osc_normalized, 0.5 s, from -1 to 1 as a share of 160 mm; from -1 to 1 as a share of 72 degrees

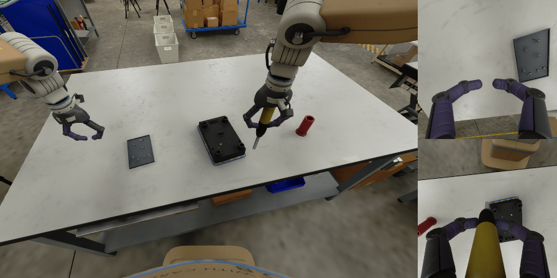R 461 -159 198, 1 2 -100, -9 100 2, 23, tips 0 -22 130, 0 18 130. L 488 424 105, -1 0 -100, 11 -99 0, 16, tips 0 17 130, 0 -16 130. Base. Head 0 50. Camera 102 3 575, 64 0 -77, 0 -100 0

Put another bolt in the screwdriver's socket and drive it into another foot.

[-0.003, -0.013, 0.000, 0.000, 0.000, 0.000, 0.87, 0.000, 0.000, 0.000, 0.000, 0.000, 0.000, -0.002, -0.011, 0.008, 0.000, 0.000, 0.000, 0.74, 0.000, 0.000, 0.000, 0.000, 0.000, 0.000, -0.073, -0.015, -0.138, 0.000, 0.000]
